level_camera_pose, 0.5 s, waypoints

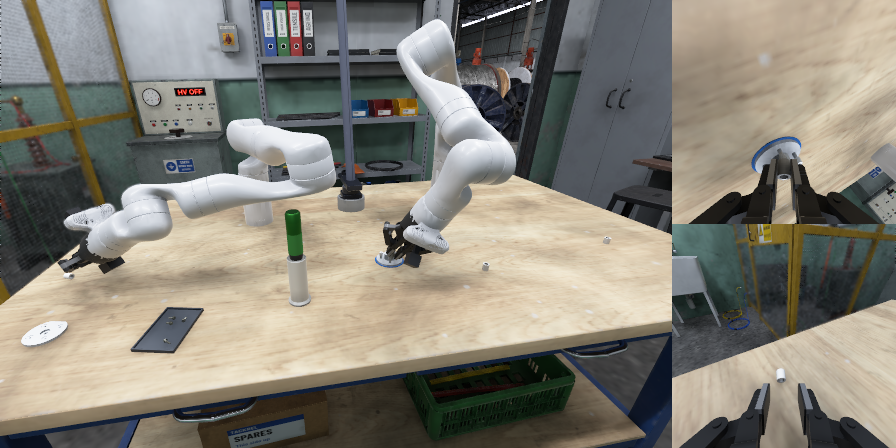R -600 357 629, -81 49 31, 36 0 93, 30. L 137 366 666, -31 80 51, -91 -41 8, 13. Camera 415, -1 40 92, 100 2 0
R350589407419549531536500593030 L534592417469580551409459508013

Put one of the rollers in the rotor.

R350589407419549531536500593029 L532592417478584550405470508000
